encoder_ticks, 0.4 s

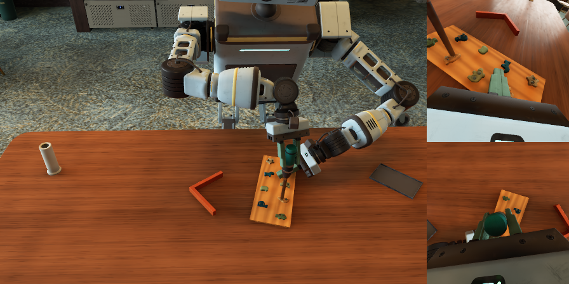R joints 121 11 -91 92 -110 80 -112, 561 36 182, 40 11 -91, 26 -97 0, 33. L joints 78 48 -81 110 -86 25 -43, 446 47 22, 16 -85 -50, -98 -17 -1, 0. Torso joints 385. Base. Camera 1349 -199 893, -78 1 -63, 2 100 0
3425,2170,1018,3091,794,2962,774,33,2935,2593,1124,3297,1072,2329,1553,0,385,0,0,2048

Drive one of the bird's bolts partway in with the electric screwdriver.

3422,2172,1019,3087,796,2958,768,0,2936,2588,1113,3285,1059,2337,1564,0,385,0,0,2048
